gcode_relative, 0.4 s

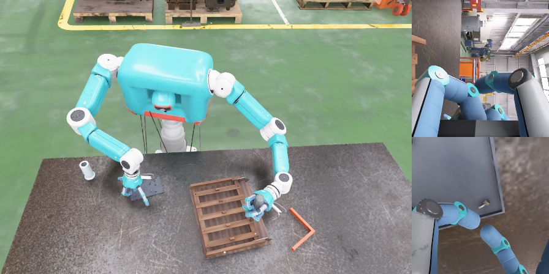R 516 -38 27, 15 -9 -98, 85 -50 18, 6, tips 0 -10 111, 96 0 108, 0 10 111, -94 0 111. L 598 450 179, 78 -63 -1, 46 55 70, 0, tips 0 3 115, 6 0 78, 0 -11 77, -8 0 77. Base. Camera 1047 340 1105, -65 -8 -76, -18 98 4

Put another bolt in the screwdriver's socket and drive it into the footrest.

T1 G91 G1 X0.0 Y0.0 Z0.0 A0.0 B0.0 C0.0 S6.7
T2 G91 G1 X0.0 Y0.0 Z0.0 A0.0 B0.0 C0.0 S3.1
T2 M100 (middle) 0.0 -1.0 0.0
